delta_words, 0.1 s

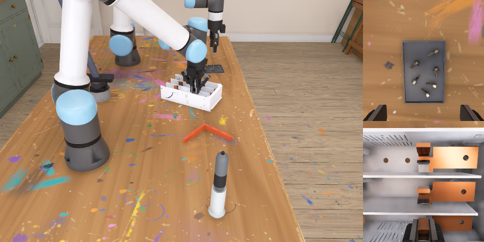R 60 600 1128, -1 100 1, 89 1 -46, 12. L 171 551 1500, 0 100 0, -7 0 100, 85. Camera 1437, 0 56 83, 100 0 0

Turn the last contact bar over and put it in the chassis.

R down 3 tipaway 0 close 12 L right 0
